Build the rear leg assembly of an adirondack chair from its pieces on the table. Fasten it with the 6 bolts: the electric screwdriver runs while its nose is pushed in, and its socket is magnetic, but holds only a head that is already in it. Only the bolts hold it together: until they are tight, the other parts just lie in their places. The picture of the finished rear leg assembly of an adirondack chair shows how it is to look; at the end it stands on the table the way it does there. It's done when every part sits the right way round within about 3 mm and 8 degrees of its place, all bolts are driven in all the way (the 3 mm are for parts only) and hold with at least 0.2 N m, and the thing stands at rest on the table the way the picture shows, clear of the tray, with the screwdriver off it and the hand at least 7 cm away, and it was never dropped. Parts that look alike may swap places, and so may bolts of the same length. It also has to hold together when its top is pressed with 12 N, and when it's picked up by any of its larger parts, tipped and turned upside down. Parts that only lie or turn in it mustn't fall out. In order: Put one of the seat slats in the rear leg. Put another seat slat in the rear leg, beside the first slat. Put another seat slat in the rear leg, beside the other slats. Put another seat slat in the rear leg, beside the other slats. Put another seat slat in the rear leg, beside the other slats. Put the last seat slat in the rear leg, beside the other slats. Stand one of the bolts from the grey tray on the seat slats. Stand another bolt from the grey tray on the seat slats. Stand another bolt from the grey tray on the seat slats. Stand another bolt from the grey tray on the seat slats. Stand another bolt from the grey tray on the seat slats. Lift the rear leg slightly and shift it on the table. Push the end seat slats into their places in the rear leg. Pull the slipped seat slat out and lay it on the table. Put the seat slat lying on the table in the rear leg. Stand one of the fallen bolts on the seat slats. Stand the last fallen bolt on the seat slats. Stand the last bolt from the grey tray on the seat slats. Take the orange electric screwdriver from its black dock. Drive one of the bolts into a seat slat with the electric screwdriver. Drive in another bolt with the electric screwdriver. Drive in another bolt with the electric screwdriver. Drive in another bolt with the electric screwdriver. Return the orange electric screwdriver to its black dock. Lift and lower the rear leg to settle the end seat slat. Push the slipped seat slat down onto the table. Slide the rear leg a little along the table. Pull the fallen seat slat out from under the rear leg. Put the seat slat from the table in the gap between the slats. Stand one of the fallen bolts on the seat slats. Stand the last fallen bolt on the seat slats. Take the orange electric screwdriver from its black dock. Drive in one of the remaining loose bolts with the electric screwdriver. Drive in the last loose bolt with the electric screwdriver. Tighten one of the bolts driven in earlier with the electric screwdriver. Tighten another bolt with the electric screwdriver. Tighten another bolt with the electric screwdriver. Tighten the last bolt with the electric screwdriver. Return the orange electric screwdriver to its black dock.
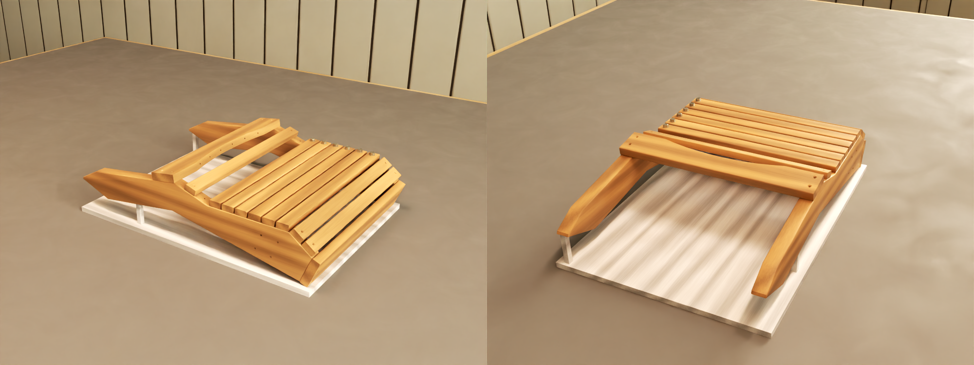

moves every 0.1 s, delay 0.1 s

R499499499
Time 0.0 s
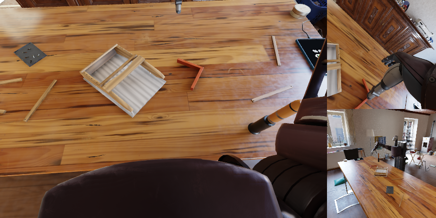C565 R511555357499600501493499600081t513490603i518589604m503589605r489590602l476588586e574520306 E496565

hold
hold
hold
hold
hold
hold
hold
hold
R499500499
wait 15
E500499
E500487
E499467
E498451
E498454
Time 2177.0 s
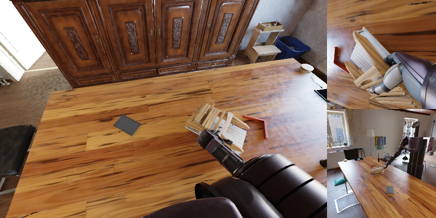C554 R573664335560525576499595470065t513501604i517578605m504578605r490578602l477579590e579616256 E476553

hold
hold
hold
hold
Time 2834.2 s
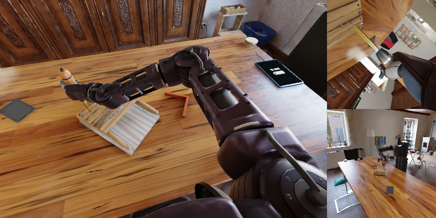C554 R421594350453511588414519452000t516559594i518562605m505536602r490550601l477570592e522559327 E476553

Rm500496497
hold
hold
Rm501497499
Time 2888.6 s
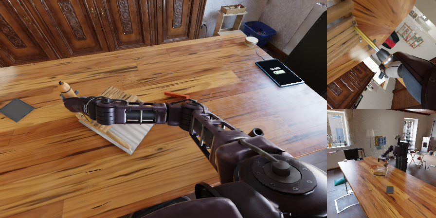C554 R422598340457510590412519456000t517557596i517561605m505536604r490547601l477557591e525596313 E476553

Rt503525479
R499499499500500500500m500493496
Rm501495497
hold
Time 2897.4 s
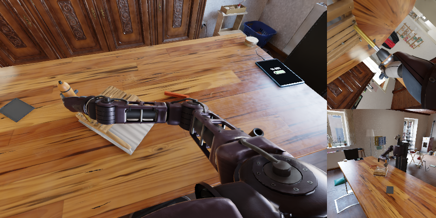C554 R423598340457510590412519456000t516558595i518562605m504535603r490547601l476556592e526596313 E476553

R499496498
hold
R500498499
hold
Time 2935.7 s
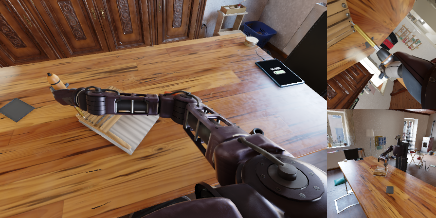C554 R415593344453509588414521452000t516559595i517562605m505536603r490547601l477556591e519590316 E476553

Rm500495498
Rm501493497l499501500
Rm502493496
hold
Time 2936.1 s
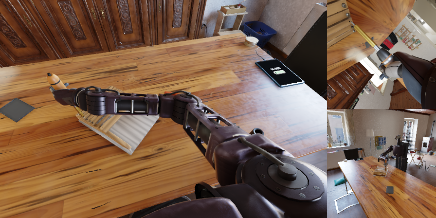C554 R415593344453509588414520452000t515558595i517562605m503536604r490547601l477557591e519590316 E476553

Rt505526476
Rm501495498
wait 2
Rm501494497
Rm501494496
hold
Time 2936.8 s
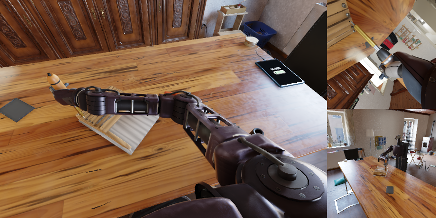C554 R415593344453509588414521452000t515558595i517562605m504536604r490547601l476557591e519590316 E476553

hold
Rm500496498
hold
Rt504526475
Rm499496498
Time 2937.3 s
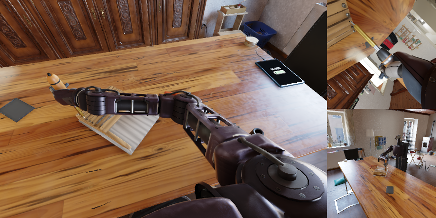C554 R415593344453509588414521452000t516558595i517562605m505536603r490547601l476557591e519590316 E476553

Rl501500500
hold
Rm499495498
Rt503525476
hold
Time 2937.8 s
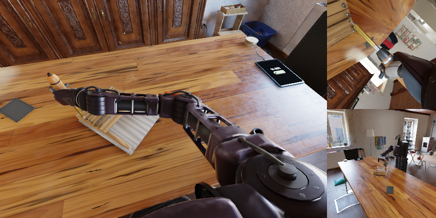C554 R415593344453509588414520452000t516559595i517562605m505536603r490547601l477557591e519590316 E476553

Rm500494497
hold
hold
hold
hold
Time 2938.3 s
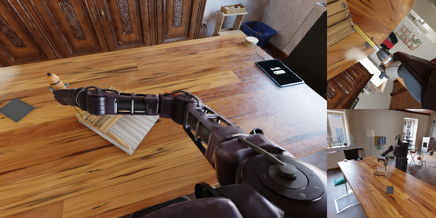C554 R415593344453509588414521452000t515559595i517562605m504536603r490547601l477557591e519590316 E476553

Rl499500500
hold
Rt504525477
hold
Rl501500500
hold
Rm500493496
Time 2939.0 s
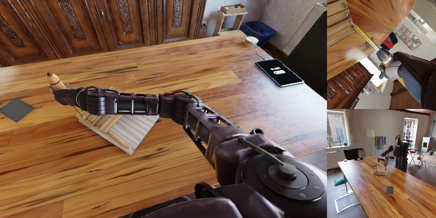C554 R415593344453509588414521452000t515559595i517562605m504536603r490547601l477557591e519590316 E476553

hold
hold
Rm500494497
hold
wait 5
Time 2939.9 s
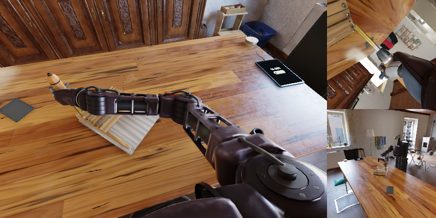C554 R415593344453509588414521452000t515559595i517562605m504535603r490547601l477557591e519590316 E476553

hold
Rl499500500
hold
hold
Rl501500500
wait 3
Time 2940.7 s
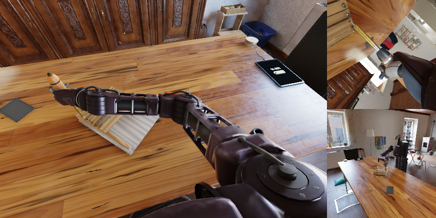C554 R415593344453509588414520452000t515559595i517562605m504535603r490547601l477557591e519590316 E476553

hold
Rl499500500
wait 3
Rl501500500
R500499499
R500499500500500501500m500493496
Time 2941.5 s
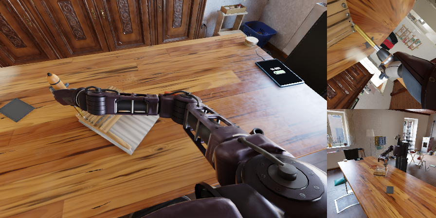C554 R415593344453509588414520452000t515559595i517562605m504535603r490547601l476558591e519590316 E476553

Rt503525477
R500500500
Rm500494497
hold
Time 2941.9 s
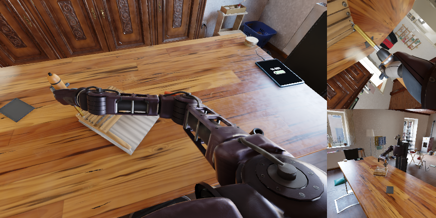C554 R415593344453508588414520453000t515559595i517562605m504535603r490547601l477558591e520590316 E476553

hold
hold
Rt504525477
Ri501484496
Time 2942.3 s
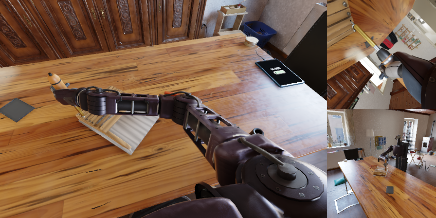C554 R415593344453508588414520453000t516559595i518562605m504535603r490547601l477558591e520591316 E476553

hold
hold
Ri499485497
Rm500493496
hold
hold
Rm500494497
hold
hold
hold
hold
Rm500493496
hold
hold
hold
Rm500494497
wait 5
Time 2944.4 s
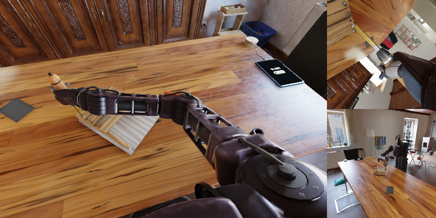C554 R415593344453508588414520453000t516559595i517562605m504535603r490547601l477558591e520591316 E476553

hold
Rm500493496
hold
hold
hold
Rm500494497
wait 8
Rm500493496
hold
hold
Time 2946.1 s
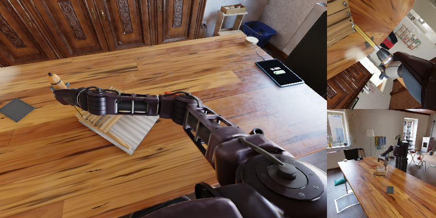C554 R415593344453508588414520453000t516559595i517562605m504535603r490547601l477558591e520591316 E476553

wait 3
Rm500494497
R500497498
hold
hold
R500501499
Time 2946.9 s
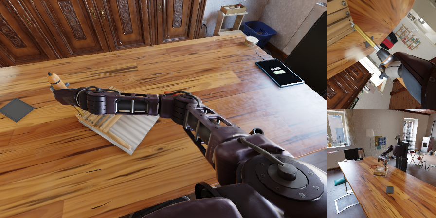C554 R415593344453508588414520453000t516559595i517562605m504535603r490547601l477558591e520590316 E476553

R500502499i500484496
R499502499
R499501498
R500502498
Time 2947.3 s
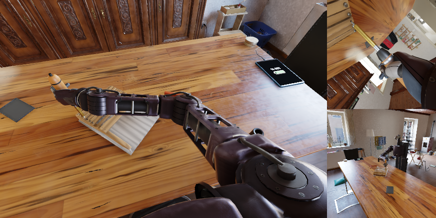C554 R415594344453508588414520453000t516559595i518562605m504535603r490547601l477558591e520591315 E476553

Rm500493496
R501501499
R500501499
R500502499
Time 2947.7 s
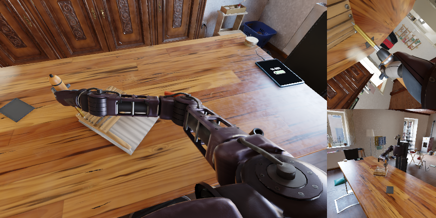C554 R415595344453508588414520453000t516559595i518562605m504535602r490547601l477558591e520591315 E476553

hold
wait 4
Rt504525476
hold
Rm500494497
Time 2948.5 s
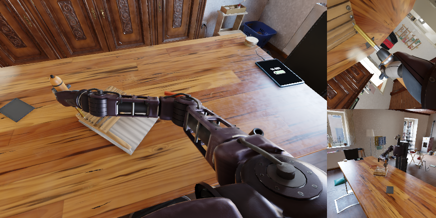C554 R415596344453508588414520453000t516559595i518562605m504535603r490547601l477558591e520592315 E476553

Rt504525477
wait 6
Rm500493496
hold
hold
Rl501500501
hold
hold
Rm500494497
Rl500499499
hold
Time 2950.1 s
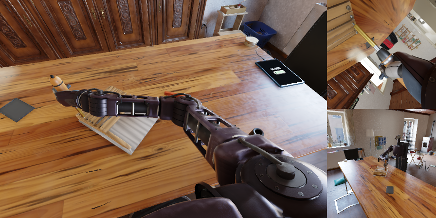C554 R415596344453508588414520453000t516559595i518562605m504535602r490547601l478558592e520592315 E476553

hold
Rl500501500
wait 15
Rm500493496
hold
hold
hold
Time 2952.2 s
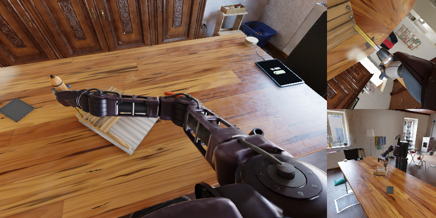C554 R415596344453508588414520453000t516559595i518562605m504535602r490547601l477558592e520592315 E476553

hold
hold
R500498498
R501498497
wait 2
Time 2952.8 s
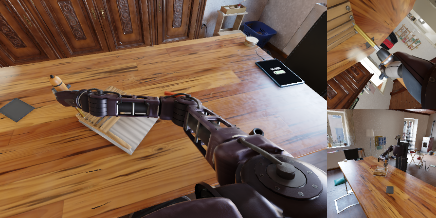C554 R415595344453508588414520453000t516559595i518562605m504535602r490547601l477558592e520592315 E476553

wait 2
R500500498
R500501498
hold
R499501499
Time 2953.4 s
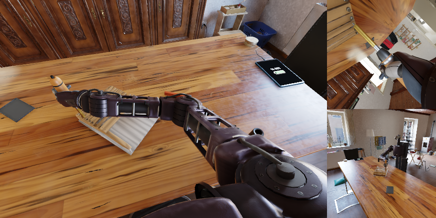C554 R416596344453508588414520453000t516559595i518562605m504535602r490547601l477558592e520592315 E476553

hold
R500501498
R500501498
hold
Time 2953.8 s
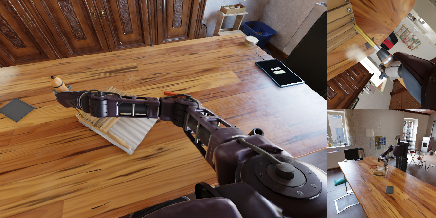C554 R415596344453508588414520452000t516559595i518562605m504535602r490547601l477558592e520592314 E476553

Rm500494497l501500500
hold
R500501499
Rl500501500
hold
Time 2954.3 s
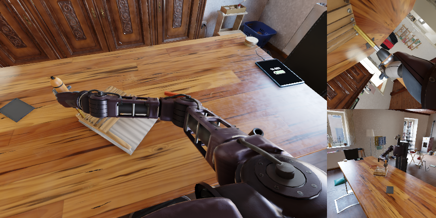C554 R415596344453509588414520452000t516559595i518562605m504535603r490547601l478558592e520592315 E476553

hold
hold
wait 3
R500502499
R501503499
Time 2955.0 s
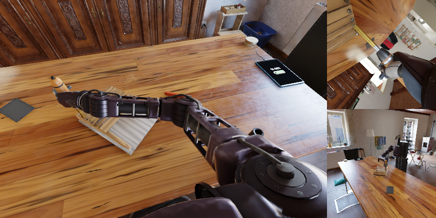C554 R415596344453509588414520452000t516559595i518562605m504535603r490547601l477559592e520592315 E476553

R500503499
hold
R499502500
R499502500
hold
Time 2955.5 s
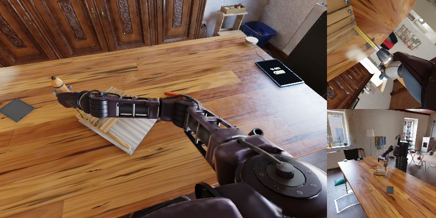C554 R415597344453509588414519452000t516559595i518562605m504535603r490547601l477559592e520593315 E476553

R499502499
hold
hold
R500502499
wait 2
R500502498
R500502499
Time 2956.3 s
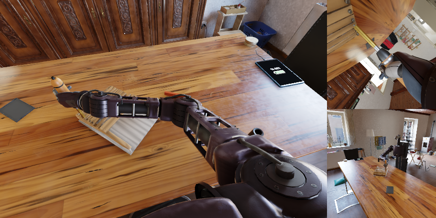C554 R415597344453509588414519452000t516559595i518562605m504535603r490547601l477559592e520593315 E476553

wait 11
Rt505525476
hold
R500503499
R500504499
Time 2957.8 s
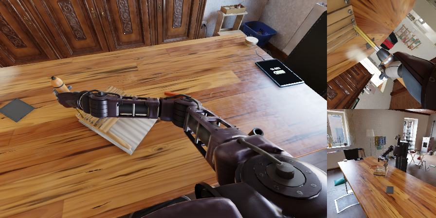C554 R415597344453509588414519452000t516559595i518562605m504535603r490547601l477559592e520593315 E476553

hold
R499504499t504525477
R499504499m500493496
hold
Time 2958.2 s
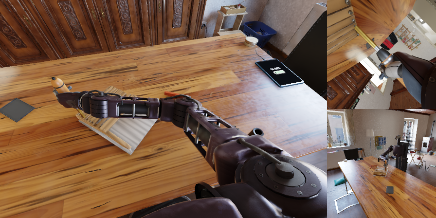C554 R415597344453509588414519452000t516559595i518562605m504535603r490547601l477559592e520593314 E476553

R500504499
hold
hold
R500504500
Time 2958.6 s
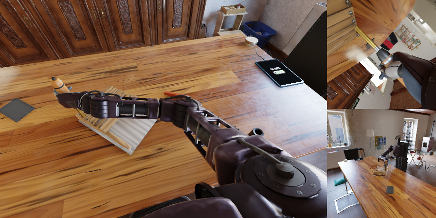C554 R415597344453509588414519452000t516559595i518562605m504535602r490547601l477559592e520593314 E476553

hold
R500504499500501500500
R500504499
hold
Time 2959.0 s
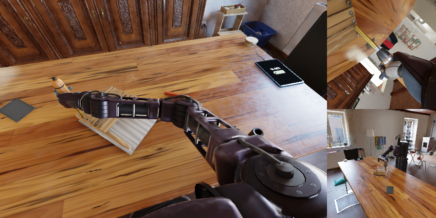C554 R415598344453509588414519452000t516559595i518562605m504535602r490547601l477559592e520593314 E476553

Rm500494497
R499504499
Ri499484496
R499505499
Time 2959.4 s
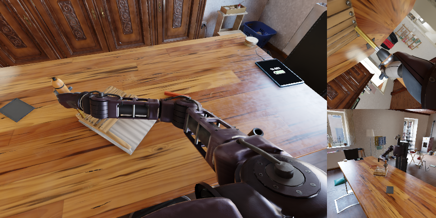C554 R415598344454509588414519453000t516559595i518562605m504535603r490547601l477559592e520593314 E476553

R500504499
R500504499
R500504499501501499500
hold
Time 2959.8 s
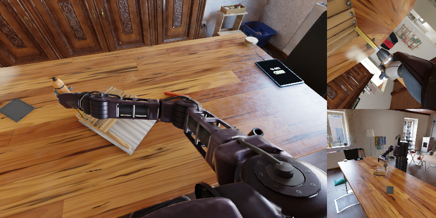C554 R415598344454509588414519453000t516559595i518562605m504535603r490547601l477559592e520594314 E476553

hold
hold
hold
R500505499
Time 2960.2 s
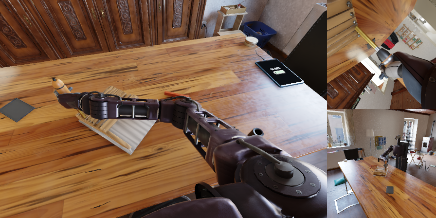C554 R415598344454509589414520453000t516559595i518562605m504535603r490547601l477559592e519594314 E476553

hold
hold
R499504500500501500500
hold
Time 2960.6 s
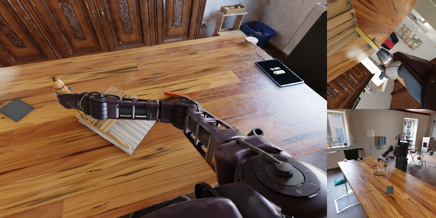C554 R415598344454509589414520453000t516559595i518562605m504535603r490547601l477559592e519594314 E476553

R500504499
hold
R500505499l499500500
hold
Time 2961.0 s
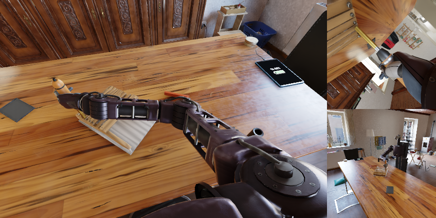C554 R415598344455509589413519454000t516559595i518562605m504535603r490547601l477559592e519594314 E476553

hold
Rl501499500
hold
hold
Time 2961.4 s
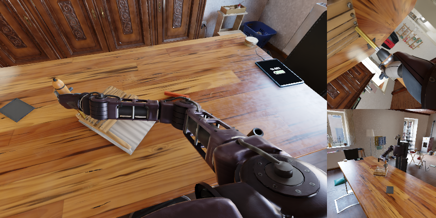C554 R415599344455509589413519454000t516559595i518562605m504535603r490547601l476559592e519594314 E476553

hold
hold
R500505499501501500500m500493496
hold
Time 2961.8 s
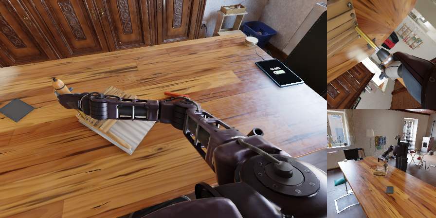C554 R415599344455509589413519454000t516559595i518562605m504535603r490547601l477558592e519594313 E476553

hold
hold
R499500500500500500500t505526476
Rm500494497
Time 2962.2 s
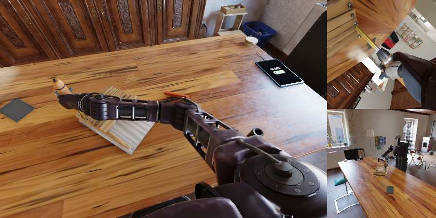C554 R415599344455509589413519454000t516559595i518562605m504535602r490547601l477558592e519595313 E476553

R499501499500500500500
hold
hold
hold
